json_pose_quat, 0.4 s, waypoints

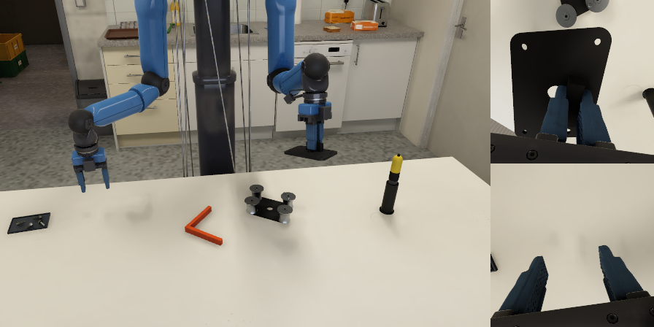R 328 -431 105, -1 1 -100, -13 99 1, 62. L 473 240 274, 25 0 -97, -51 85 -13, 16. Base. Camera 1478 -131 802, -86 14 -49, 16 99 1
{"right": {"position": [0.328, -0.431, 0.105], "rotation": [0.002, 0.066, -0.998, -0.004], "gripper": 0.062}, "left": {"position": [0.473, 0.240, 0.274], "rotation": [0.124, -0.269, 0.955, -0.034], "gripper": 0.016}, "base": [0.000, 0.000, 0.000]}

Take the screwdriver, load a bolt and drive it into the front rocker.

{"right": {"rotation": [0.003, 0.066, -0.998, -0.003]}, "left": {"position": [0.472, 0.240, 0.277], "rotation": [0.125, -0.269, 0.954, -0.037], "gripper": 0.000}, "base": [0.000, -0.066, -0.002]}
